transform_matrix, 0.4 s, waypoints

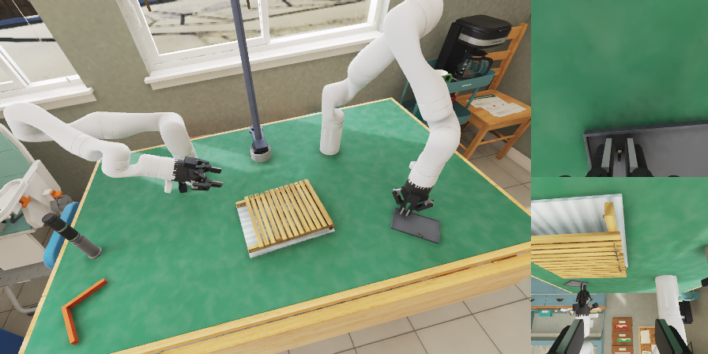R 277 -199 190, 1 87 -50, -100 1 0, 62. L 490 442 32, 6 -6 -100, 71 71 0, 10. Camera 908 -95 795, -69 8 -72, 21 97 -10
right matrix: -0.008 -1.000 0.009 0.277 -0.501 0.012 0.865 -0.199 -0.865 0.003 -0.501 0.190; gripper: 0.062
left matrix: -0.703 0.708 0.060 0.490 0.706 0.706 -0.064 0.442 -0.088 -0.003 -0.996 0.032; gripper: 0.010

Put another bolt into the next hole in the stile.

right matrix: -0.009 -1.000 0.009 0.277 -0.501 0.012 0.865 -0.199 -0.865 0.003 -0.501 0.190
left matrix: -0.705 0.707 0.061 0.490 0.704 0.707 -0.061 0.441 -0.086 0.000 -0.996 0.027
